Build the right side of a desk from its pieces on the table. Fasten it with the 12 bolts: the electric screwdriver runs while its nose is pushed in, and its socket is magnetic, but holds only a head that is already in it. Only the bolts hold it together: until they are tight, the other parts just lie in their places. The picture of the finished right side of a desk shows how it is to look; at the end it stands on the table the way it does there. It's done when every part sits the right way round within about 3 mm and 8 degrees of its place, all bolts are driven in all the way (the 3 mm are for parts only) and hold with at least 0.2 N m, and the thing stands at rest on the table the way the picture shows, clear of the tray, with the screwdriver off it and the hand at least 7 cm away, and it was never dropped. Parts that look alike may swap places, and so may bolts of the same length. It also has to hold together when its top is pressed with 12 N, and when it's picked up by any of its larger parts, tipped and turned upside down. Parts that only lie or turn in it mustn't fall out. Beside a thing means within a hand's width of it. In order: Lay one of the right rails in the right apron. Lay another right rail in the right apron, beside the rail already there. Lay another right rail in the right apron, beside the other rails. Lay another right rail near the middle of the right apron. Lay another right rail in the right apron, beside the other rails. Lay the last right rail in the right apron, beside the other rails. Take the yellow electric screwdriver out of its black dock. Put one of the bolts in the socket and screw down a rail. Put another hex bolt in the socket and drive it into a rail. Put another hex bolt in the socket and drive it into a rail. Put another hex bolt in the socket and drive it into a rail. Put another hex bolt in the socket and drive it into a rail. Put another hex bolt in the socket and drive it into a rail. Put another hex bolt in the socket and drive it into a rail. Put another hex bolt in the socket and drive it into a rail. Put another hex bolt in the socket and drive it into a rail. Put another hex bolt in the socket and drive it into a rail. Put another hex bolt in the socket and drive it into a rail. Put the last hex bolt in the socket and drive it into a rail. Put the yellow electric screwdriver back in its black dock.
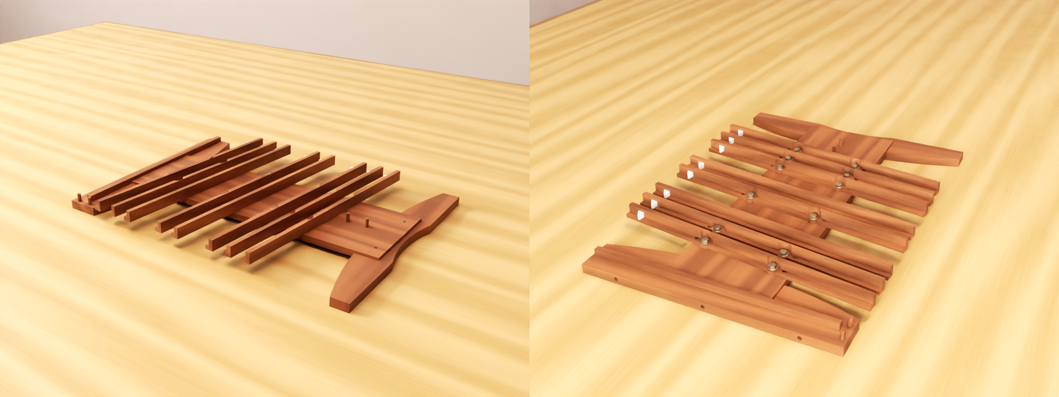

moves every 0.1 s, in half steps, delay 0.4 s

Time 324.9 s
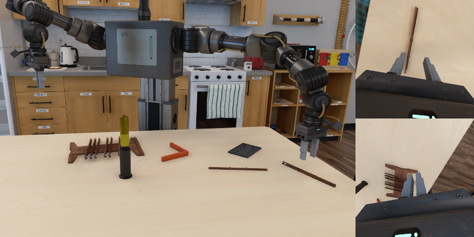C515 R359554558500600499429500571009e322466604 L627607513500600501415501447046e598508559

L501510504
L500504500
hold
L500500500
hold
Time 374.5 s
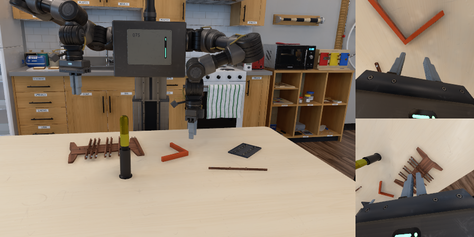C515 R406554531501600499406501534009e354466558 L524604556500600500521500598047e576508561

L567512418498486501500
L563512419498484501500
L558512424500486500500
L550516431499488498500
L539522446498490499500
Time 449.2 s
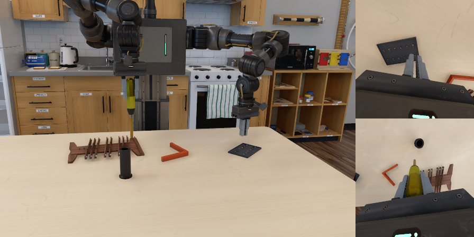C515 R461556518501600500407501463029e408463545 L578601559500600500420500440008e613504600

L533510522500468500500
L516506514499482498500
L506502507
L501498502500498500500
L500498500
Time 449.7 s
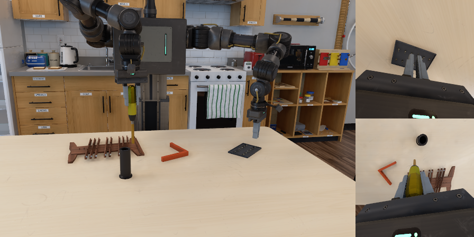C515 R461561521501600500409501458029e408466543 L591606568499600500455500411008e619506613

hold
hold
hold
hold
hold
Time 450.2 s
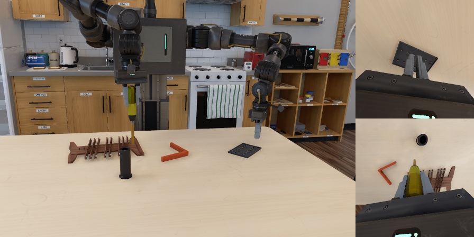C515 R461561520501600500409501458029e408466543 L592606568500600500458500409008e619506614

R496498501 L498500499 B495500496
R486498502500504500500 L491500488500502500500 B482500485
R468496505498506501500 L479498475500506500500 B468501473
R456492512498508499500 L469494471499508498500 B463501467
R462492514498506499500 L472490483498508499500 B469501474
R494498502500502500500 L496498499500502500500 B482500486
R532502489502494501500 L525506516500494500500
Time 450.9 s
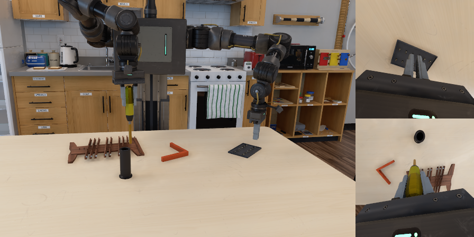C515 R453562526500600500407500464029e401466552 L587607566499600501453500412008e616507611

R552504484502492501500 L540512524502492501500
R539502490501494502500 L529508523501494502500
R513496503500496500500 L509496518500496500500
L497490511
hold
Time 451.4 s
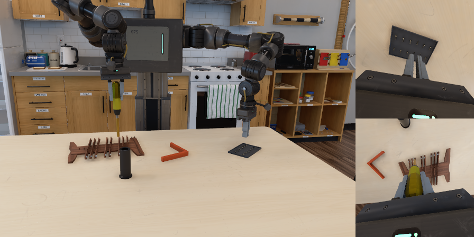C515 R447561536501600500405501468029e396466564 L582606570500600500449500414008e613507613

L499502498
hold
hold
hold
hold
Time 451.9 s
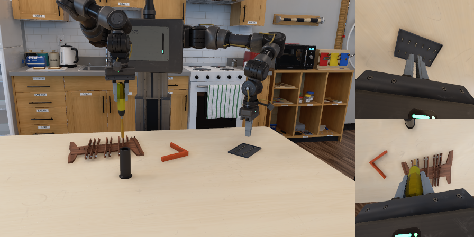C515 R448561536501600500406501467029e397466564 L583605572500600500450500413008e614506615

hold
hold
hold
hold
hold
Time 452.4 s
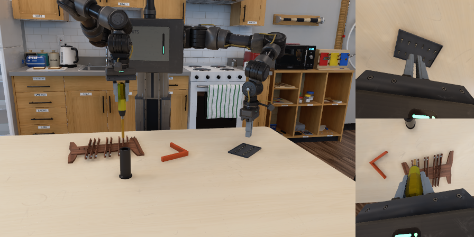C515 R448561536501600500406501467029e397466564 L583606572500600500450500413008e614507615

hold
hold
hold
hold
hold
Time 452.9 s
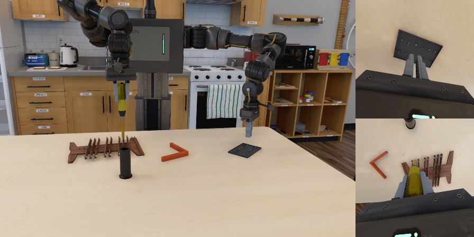C515 R448561536501600500406501467029e398466564 L583606572500600500450500413008e614507615

hold
hold
hold
hold
hold
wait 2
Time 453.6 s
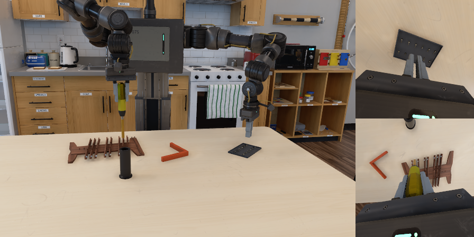C515 R448561536501600500406501467029e397466564 L583606572500600500450500413008e614507615

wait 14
L500504500
L502510499
L502520501
R499498498 L504530499
L504536499
R499498498 L502536499
R500496500 L500528500
L500518500
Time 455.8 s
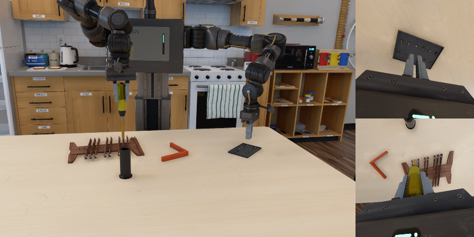C515 R448561536501600500406501467029e397466564 L584610572500600501450500413008e613508614

R502496499
R500496500 L501502502
hold
hold
hold
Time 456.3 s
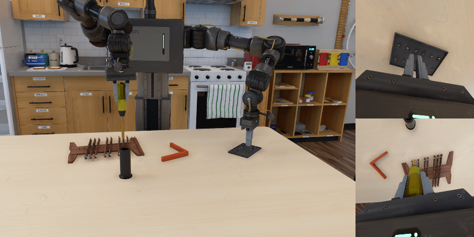C515 R449561536501600500406501467029e398466564 L584616572500600501450500413008e612511612

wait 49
L498500501
L498506499
L498510499
L499516498498502499500
L500518500498504499500
L500516500
L499512502
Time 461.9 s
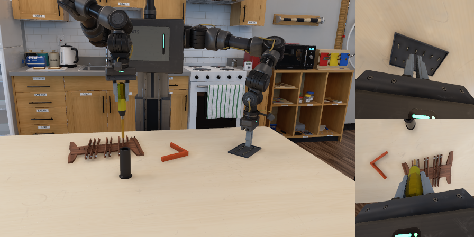C515 R448561536501600500406501467029e398466564 L584617572500600500450500413008e612512612

L499510502
L500508500
L500506500
hold
hold
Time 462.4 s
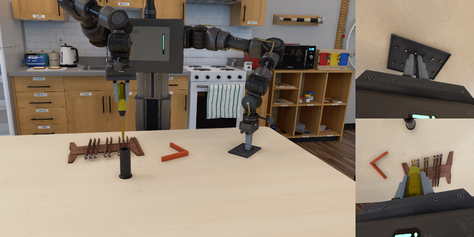C515 R448561536501600500406501467029e398466564 L584621572501600500448500414008e612514611

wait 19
L501500502
L501500502500500500493
hold
hold
L499498498
hold
hold
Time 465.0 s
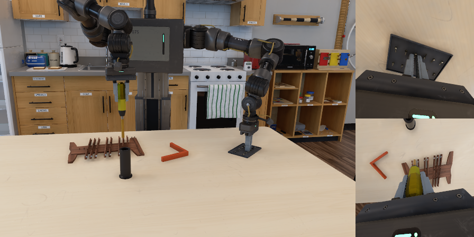C515 R448561536501600500406501467029e398466564 L584622572501600499448500414007e611514611

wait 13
L500498500
L500490500
L496480499501502502500
L480466495500510506500
L459458488497520511500
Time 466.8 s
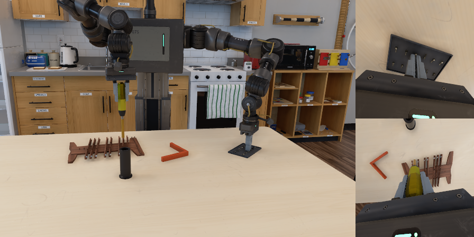C515 R448561536501600500406501467029e398466564 L584622572501600499448500414002e611514611

L437458482492532517500
L420460480489542522500e501486496
L405464480485548527500
L400468482483550528500
L397472478480552526500
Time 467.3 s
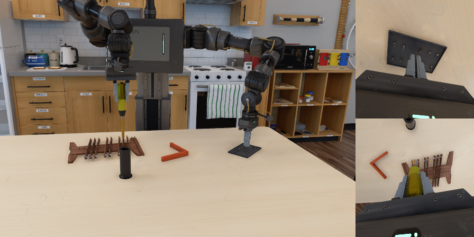C515 R449561536501600500406501467029e398466564 L579615570495600498440495420002e612511612

L398476474476550527500
L399478472474550526500e489506482
L401480473471548524500
L399480472468546525500
L399484472466546526500
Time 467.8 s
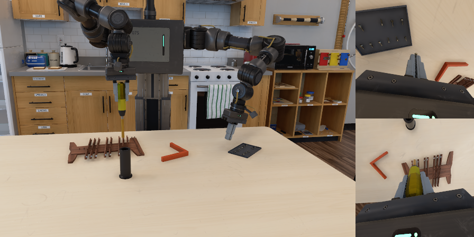C515 R448561536501600500406501467029e398466564 L551606563468594490415467459002e611511609

L400486469463544523500
L402492467460542521500e472528466
L398496470458540522500
R500498500 L397498470456538522500
L398502470454536521500
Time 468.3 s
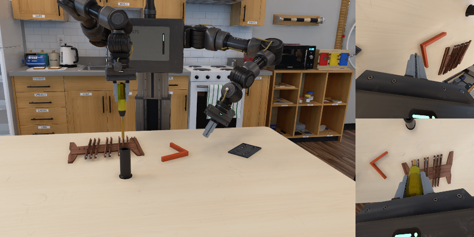C515 R448561536501600500406501467029e398466564 L528602557446583485416446504002e607516603

L400504469451534519500
L402508469451532519500
L402510469449528520500e443556466
L403512470447526519500
L401514473445524517500
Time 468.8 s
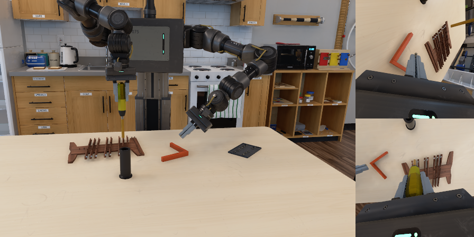C515 R449561536501600500406501467029e398466563 L502601549426564479437443553002e597526594

L405516472445520517500
L405520472446518517500
L410518475450514516500
L420514478458510513500
L431510482471504508500
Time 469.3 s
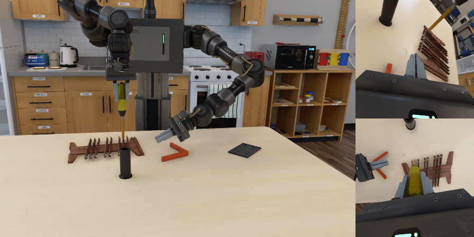C515 R449561536501600500406501467029e398466564 L477603541412540476462468587002e580542586

L438504486483502505500
L449498487
L462496490
L473494493
L482496496
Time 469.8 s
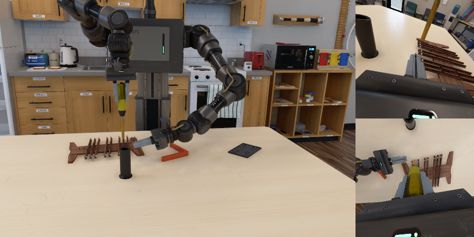C515 R449561536501600500406501467029e398466564 L456607535406521474473498596002e562554583

hold
hold
hold
hold
hold
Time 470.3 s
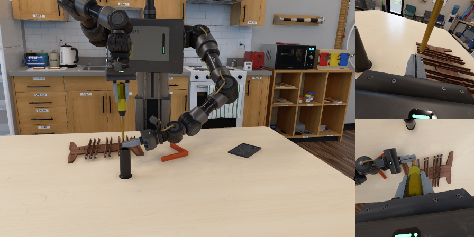C515 R449561536501600500406501467029e398466564 L448606533405520474474499596002e556555581

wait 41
L500498500
L499496498496500507500
L497496497493500514500
L498498499495500514500
hold
hold
hold
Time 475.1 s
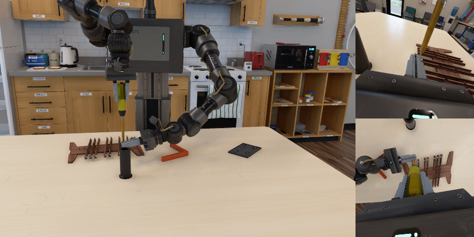C515 R449561536501600500406501467029e398466564 L448606532405515474474500596002e555557582

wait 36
R500500500
R496504493
R494510485
R494510485
R497506490
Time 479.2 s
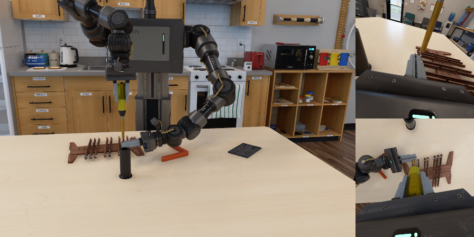C515 R449561536501600500406501467029e398466563 L447605532404512474474500596002e555558583

R499502496
R500502500
R500502500
R500502500500502500500
R501502498500514500500
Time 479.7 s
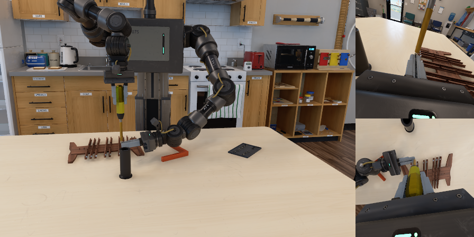C515 R447563533501600500406501467029e398468563 L447605532404512474474500596002e555558583

R501500498500526500500
R502498499500532500500
R499500502498532501500
R497500505498532501500
R497500505498532501500
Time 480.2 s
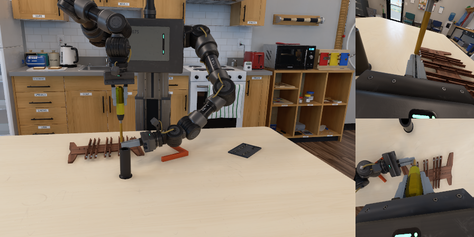C515 R448564532501600501403501475029e399469562 L447605532404512474473500596002e555558583

R501500504500532500500
R505500503500532500500
R504500499500532500500
R503500497502532499500
R501500496502532499500
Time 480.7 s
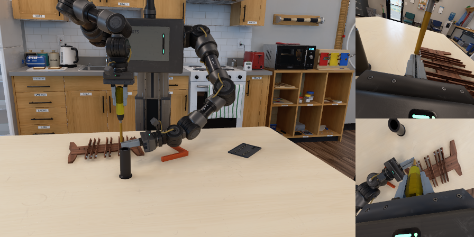C515 R447564533501600500400501504029e397471562 L447606532404512474474500596002e554558583

R499500498500532500500
R498500499498532499500
R498498501498532499500
R499498502498532501500
R501500504498532501500
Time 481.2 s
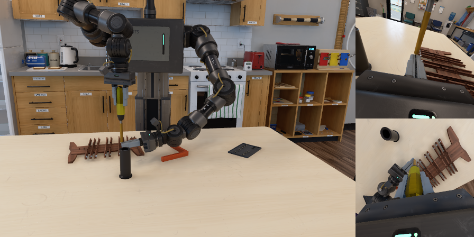C515 R448564532500600501405500533029e398474561 L448606532404512474473500596002e555558583

R503500503500532500500
R504500501500532500500e502500501
R504500499500532500500e507490502
R502498499500524500500e507486504
R500496500499500498500
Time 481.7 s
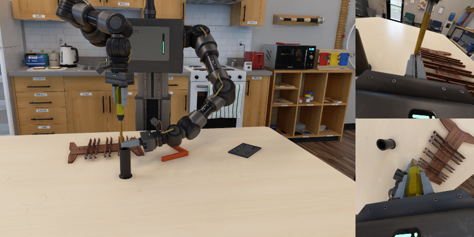C515 R448564533500600500419500558029e396476560 L447605532404512474474500596002e555558583

R501498502499478498500
R500496500499480498500
hold
hold
hold
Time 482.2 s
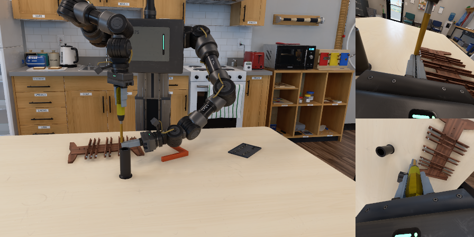C515 R448564533500600500424500565029e397474561 L448605532404512474473500596001e555558583

hold
hold
hold
hold
hold
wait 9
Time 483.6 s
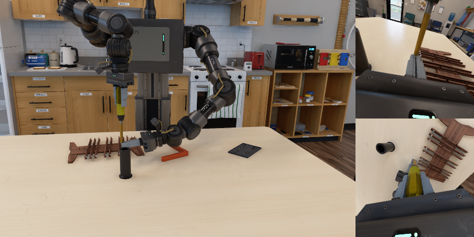C515 R448564533500600500422500563029e398473561 L448605532404512474474500596001e555558583

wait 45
L498500501500500500514
L498500501500500500509
hold
hold
hold
R498496501 L503500503
R494492500 L506500509501498498500
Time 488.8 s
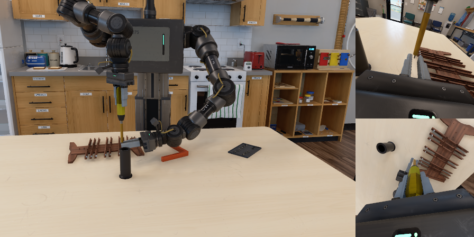C515 R448564532501600500422501563029e397473561 L447605532404512474474500596010e555558583

R490482494 L507502519504494493500
R491472488 L503500528509490487500
R492468488 L495502543516484481500
R495466489 L485506558520478476500e519488501
R499472502 L477510566522472473500
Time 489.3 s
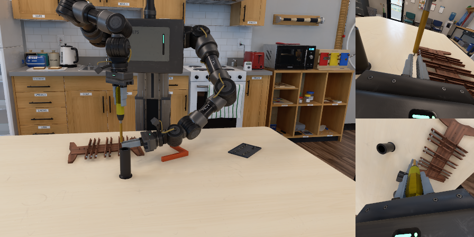C515 R447563532501600500422501563029e396473561 L448606534405514472472499596010e557558584

R501482518 L472512566521470471490
R502500539 L469510562521470471500
R502516553e485500500 L467506561521468471500
R501528566 L468504565521468471500
R499534571502500501500 L473506568519466472500
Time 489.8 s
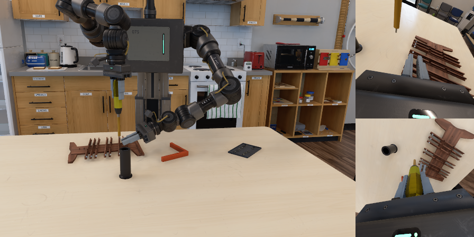C515 R446557531501600500422501563029e395468563 L444608548418538458452492587007e560557585

R499536573 L477508566517466472500
R499538573 L479508568517464472500
R499536565 L483510559514466475500
R496534555 L485514550511472478500
R496530540 L489518536508480483500
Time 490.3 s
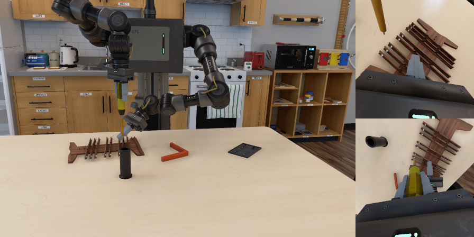C515 R447564548500600500422500563029e391471562 L437609565444564448427492568000e544564586

R495526528 L494520522506488490500
R496520516e499510498 L498520509
R497514505 L499514504
R498506501 L501508502
L500502500
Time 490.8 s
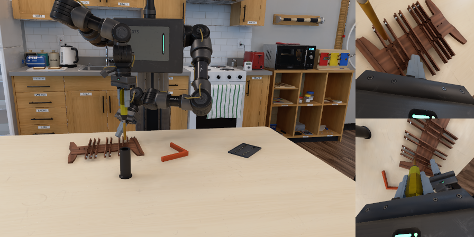C515 R446573560500600500422500563029e390478560 L433613576467576444414500551000e528574594

hold
hold
L500500500
hold
hold
hold
